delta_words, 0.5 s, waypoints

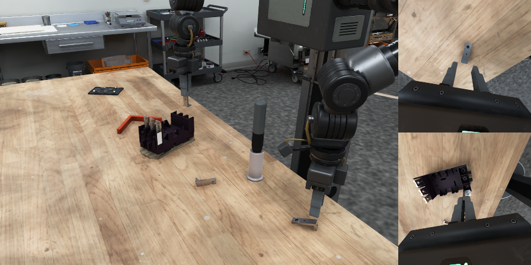R -46 359 1023, 0 100 1, 66 0 75, 4. L 260 475 589, 0 100 0, 48 0 88, 34. Base. Camera 540, 0 44 90, 100 1 0

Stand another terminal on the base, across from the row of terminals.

R right 0 tipaway 0 close 4 L down 5 tipaway 0 B500500500
